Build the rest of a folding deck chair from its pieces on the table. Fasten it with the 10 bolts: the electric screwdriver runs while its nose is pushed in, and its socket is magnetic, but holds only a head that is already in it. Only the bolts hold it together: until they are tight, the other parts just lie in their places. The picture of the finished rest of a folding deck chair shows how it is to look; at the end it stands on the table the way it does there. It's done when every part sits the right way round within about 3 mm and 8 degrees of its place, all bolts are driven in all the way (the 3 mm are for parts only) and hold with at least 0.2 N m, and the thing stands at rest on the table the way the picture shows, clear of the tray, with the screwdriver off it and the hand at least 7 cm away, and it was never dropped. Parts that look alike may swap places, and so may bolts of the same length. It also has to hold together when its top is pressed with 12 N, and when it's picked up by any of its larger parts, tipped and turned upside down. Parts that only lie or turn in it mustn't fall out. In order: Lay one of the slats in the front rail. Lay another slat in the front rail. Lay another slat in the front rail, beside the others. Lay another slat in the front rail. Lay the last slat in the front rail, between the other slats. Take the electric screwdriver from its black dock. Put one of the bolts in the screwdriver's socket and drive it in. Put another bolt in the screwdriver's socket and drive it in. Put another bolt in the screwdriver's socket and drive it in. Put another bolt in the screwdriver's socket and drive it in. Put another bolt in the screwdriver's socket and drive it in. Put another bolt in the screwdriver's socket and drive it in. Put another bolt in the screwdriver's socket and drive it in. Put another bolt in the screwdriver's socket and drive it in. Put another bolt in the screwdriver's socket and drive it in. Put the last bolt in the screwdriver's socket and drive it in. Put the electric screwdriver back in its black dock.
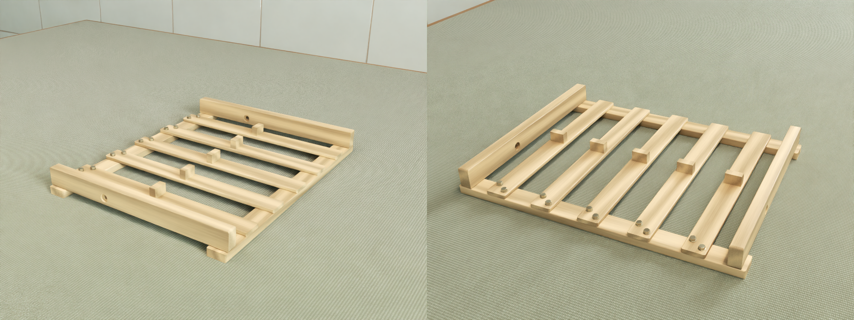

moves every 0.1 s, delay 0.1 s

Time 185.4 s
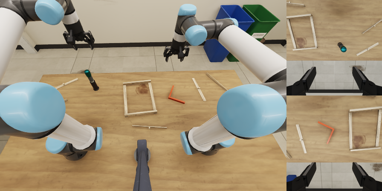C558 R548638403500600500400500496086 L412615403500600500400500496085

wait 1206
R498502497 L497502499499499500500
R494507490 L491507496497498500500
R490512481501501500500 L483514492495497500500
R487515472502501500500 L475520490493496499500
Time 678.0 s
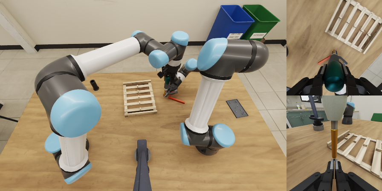C558 R540698375437539433427500568002 L538652373499600499440500580037

L500500500500495500500
L500500500500494500500
L500500500500495500500
L500500500500495500500
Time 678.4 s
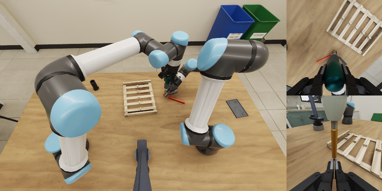C558 R540698375437539433427500568002 L538652373499600499433500574037

L500500500500495500500
L500500500500495500500
L500500500500494500500
L500500501500494500500
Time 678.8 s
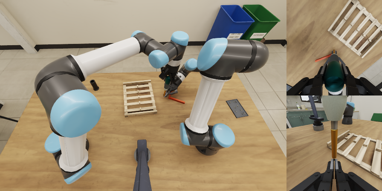C558 R540698375437539433427500568002 L538652373499600499428500570037

L500501501500495500500
L500500500500495500500
L500500500500495500500
L500500500500495500500
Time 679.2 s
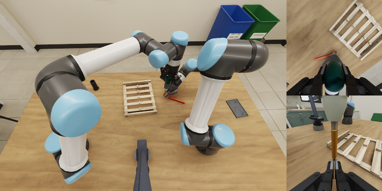C558 R540698375437539433427500568002 L538652373499600499423500564037

L500501500500495500500
L500500500500497500500
hold
hold
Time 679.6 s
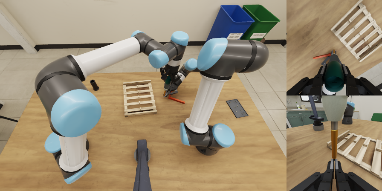C558 R540698375437539433427500568002 L538652373499600499419500558037

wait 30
L500500500500499500500
L500501500500497500500
L500500500500495500500
L500500500500495500500
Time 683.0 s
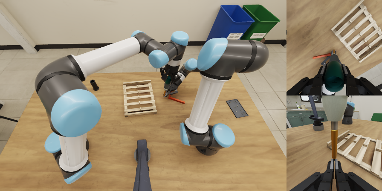C558 R540698375437539433427500568002 L538652373499600499417500556037

L500500500500495500500
L500501500500495500500
L500501500500495500500
L500500500500495500500
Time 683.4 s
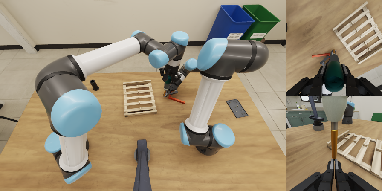C558 R540698375437539433427500568002 L538652373499600499413500550037

L500500500500495500500
L500500500500495500500
L500500500500495500500
L500500500500494500500
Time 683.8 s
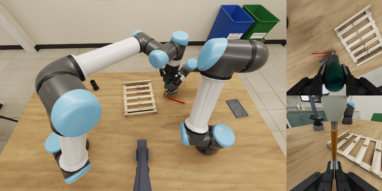C558 R540698375437539433427500568002 L538652373499600499410500543037

L500500500500495500500
L500500500500495500500
L499500500500495500500
L499500500500495500500
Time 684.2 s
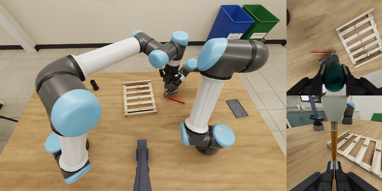C558 R540698375437539433427500568002 L538652373499600499406500535037

L500500500500495500500
L500500500500495500500
L500501500500495500500
L500500500500495500500
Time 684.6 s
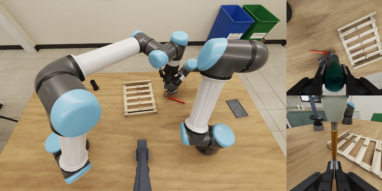C558 R540698375437539433427500568002 L538652373500600499404500528037

L500499500500495500500
L500500500500495500500
L500500500500495500500
L500500500500495500500
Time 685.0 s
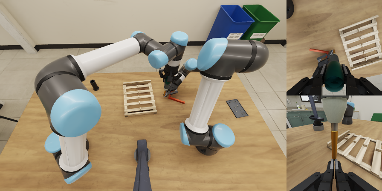C558 R540698375437539433427500568002 L538652373500600499402500521037

L500500500500494500500
L500500500500495500500
L500500500500496500500
hold
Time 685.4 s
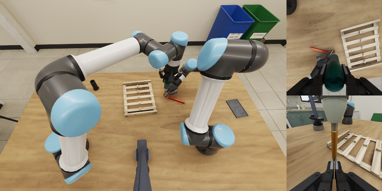C558 R540698375437539433427500568002 L538652373499600499401500513037

hold
hold
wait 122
R500500500500500500514
R500500500500500500505
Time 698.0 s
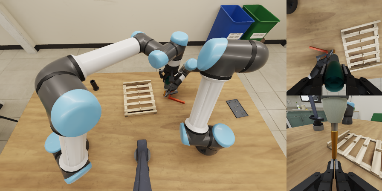C558 R540698375437539433427500568002 L538653373499600499401500512037

L500500500
hold
hold
R503497504 L500493500
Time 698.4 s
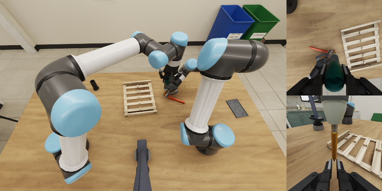C558 R540698375437539433427500568011 L538653373499600499401500512037

R508494510 L500486500
R513493512 L493485499500501500500
R516493510501499499503 L483491498500503500500
R521496503503498497503 L471498498500506500500
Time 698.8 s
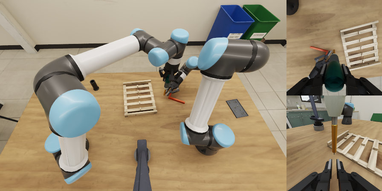C558 R544695379437539433427500568012 L536648373500600499401500513037

R527499496505497495494 L461502497500509500500
R535501494508496493500 L455503495500510500500
R542501495510495491500 L452502494500510501500
R549501495511494490500 L449502494500511501500
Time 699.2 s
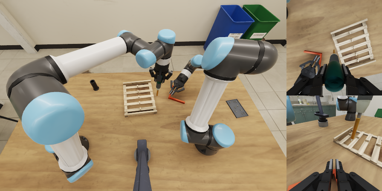C558 R555695378442548434424500566008 L521650372500600499403500524037

R550500493512493490500 L450503494500511501500
R553500492512493490500 L450503493500511501500
R555501492512494490500 L450502491500511501500
R554501492513494490500 L450501491500510501500
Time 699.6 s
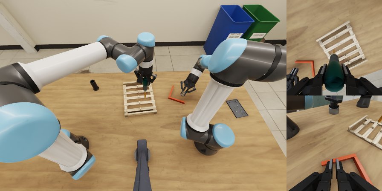C558 R577695375455566440419499559008 L499651369500600499408500540037

R551500493513493491500 L450501491500510501500
R552499493513493491500 L453502493500510501500
R552498493513493491500 L460502496500509501500
R555498494514493490500 L467504498499507501500
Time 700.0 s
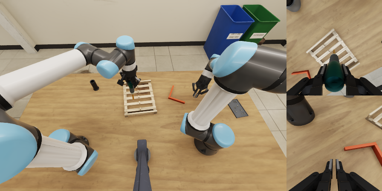C558 R599695372468581450415499552008 L478652365501600500416501554037

R555499494513494491500 L475508500500505501500
R556499494513494492500 L485511501500503501500
R556500495514493492500 L494511500500502501500
R554500494514493492500 L498508500
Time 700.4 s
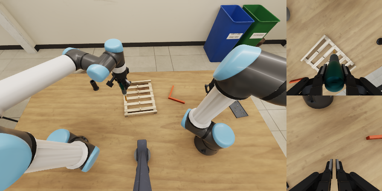C558 R623694370481592466410498545008 L467656364500600499420501561037

R552498493514494492500
R551498492514494493500
R552499492514494493500
R552500493514494493500
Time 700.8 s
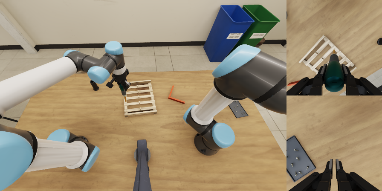C558 R649694366493599487406498535008 L466658364500600499421500561037

R553500495514494494500
R552500495515494495500
R550500495514495495500
R541505496512496495500
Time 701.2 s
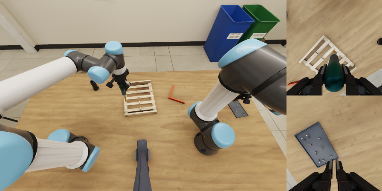C558 R671694364500600509404498527008 L466658364500600499421500561037

R530512497509496496500
R517515498505498498500
R507515499
R501510500501500499500
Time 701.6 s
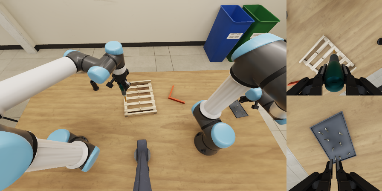C558 R682698363503598519403499523008 L466658364500600499421500561037

R500505500
hold
R500500500
hold
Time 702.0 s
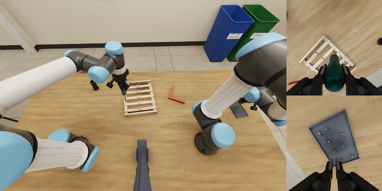C558 R683701363504598520403499523008 L466658364500600499421500561037

hold
hold
hold
hold
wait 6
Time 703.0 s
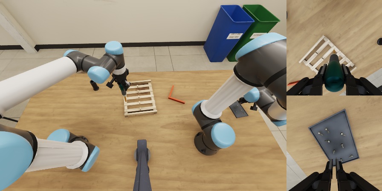C558 R683701363504598520403499523008 L466658364500600499421500561037

hold
hold
hold
hold
hold
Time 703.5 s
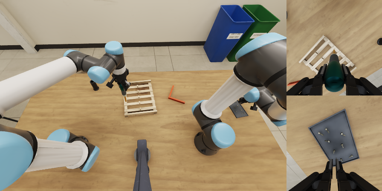C558 R683701363504598520403499523008 L466658364500600499421500561037

hold
hold
hold
hold
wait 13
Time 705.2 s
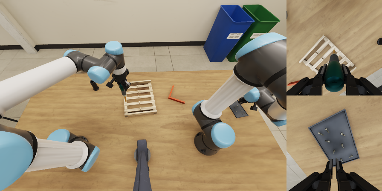C558 R683701363504598520403499523008 L466658364500600499421500561037

hold
hold
hold
hold
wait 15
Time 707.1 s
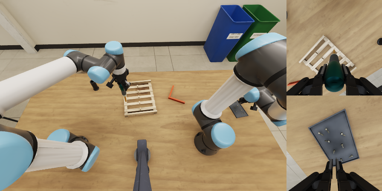C558 R683701363504598520403499523008 L466658364500600499421500561037

hold
hold
hold
hold
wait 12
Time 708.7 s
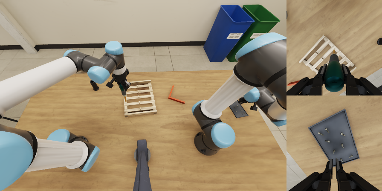C558 R683701363504598520403499523008 L466658364500600499421500561037

hold
hold
hold
hold
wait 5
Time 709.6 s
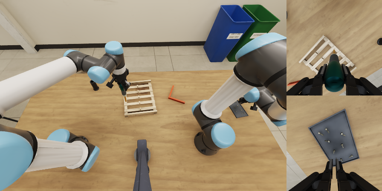C558 R683701363504598520403499523008 L466658364500600499421500561037

hold
hold
hold
hold
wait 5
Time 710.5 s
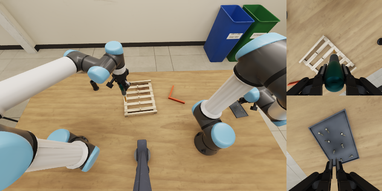C558 R683701363504598520403499523008 L466658364500600499421500561037

hold
hold
hold
hold
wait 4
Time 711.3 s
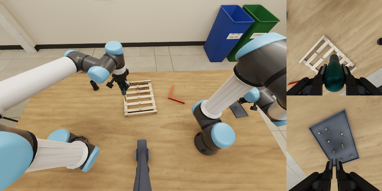C558 R683701363504598520403499523008 L466658364500600499421500561037

hold
hold
hold
hold
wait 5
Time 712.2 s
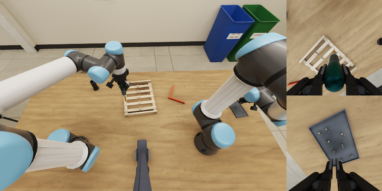C558 R683701363504598520403499523008 L466658364500600499421500561037

hold
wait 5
R500501500
R500503499500502500500 L500502500
R500504499500504500500 L499504499
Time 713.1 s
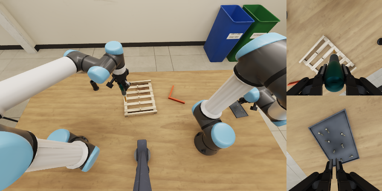C558 R683701363504598520403499523008 L466658364500600499421500561037

R500505499500504500500 L499505499
R500506499500504500500 L499504499
R500507499500505500500 L499503499
R501507499500506500500 L499503500
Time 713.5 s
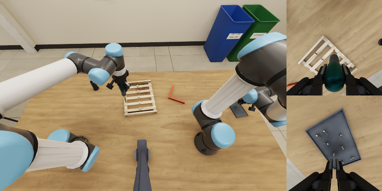C558 R683703362505598519404499529008 L466661364500600499421500561037

R500506499500505500500 L500502500
R500505500500504500500 L500502500
R500504500500503500500 L500501500
R501503499 L499502500
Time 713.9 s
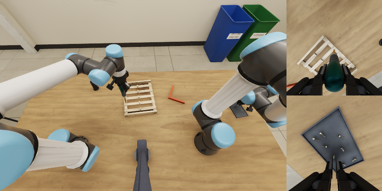C558 R683706362506598519407499536008 L466662364500600499421500561037

R501503500
R500504501
hold
R500501500
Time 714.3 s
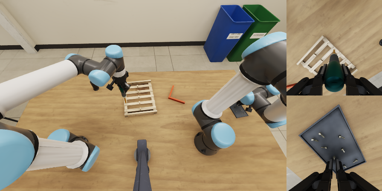C558 R683707362506598519407499537008 L465663364500600499421500561037

R500501500
hold
R500502500
hold
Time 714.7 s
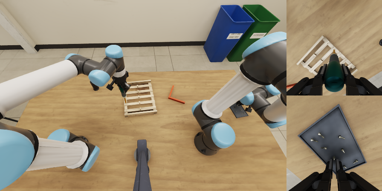C558 R683708362507598519407499537008 L465663364500600499421500561037

R500502500
R500500500
hold
hold
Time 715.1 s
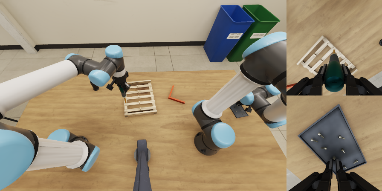C558 R683708362507598519407499537008 L465663364500600499421500561037

hold
hold
hold
hold
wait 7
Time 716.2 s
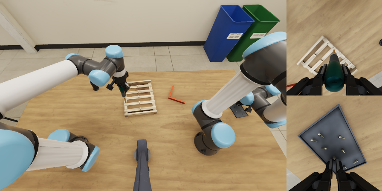C558 R683708362507598519407499537008 L465663364500600499421500561037

hold
hold
hold
hold
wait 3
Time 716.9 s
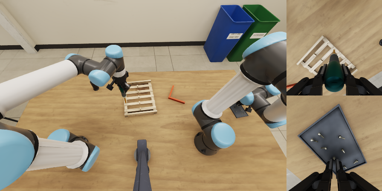C558 R683708362507598519407499537008 L465663364500600499421500561037

hold
hold
hold
hold
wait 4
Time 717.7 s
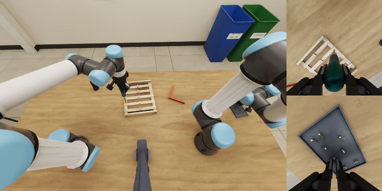C558 R683708362507598519407499537008 L465663364500600499421500561037

hold
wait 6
L500500499
L500501499
L500501499
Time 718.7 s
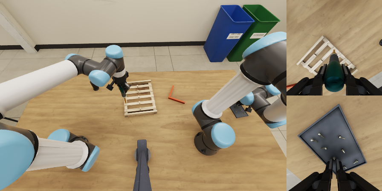C558 R683708362507598519407499537008 L465663364500600499421500561037

L500501500
L500501500
L500501500
L500501500
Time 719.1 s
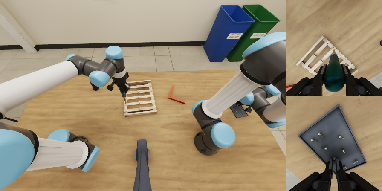C558 R683708362507598519407499537008 L465664364500600499421500561037

L500501500
L500501500
hold
L500500500
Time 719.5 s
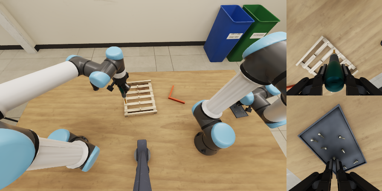C558 R683708362507598519407499537008 L465665364500600499421500561037

L500501500
L500501500
L500501500
hold
hold
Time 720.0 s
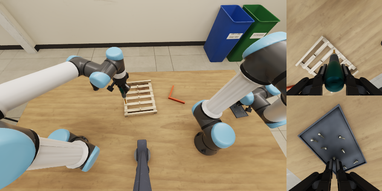C558 R683708362507598519407499537008 L465665364499600499421500561037

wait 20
L500501500
L500502500
L500503500
hold
hold
L500502500
hold
hold
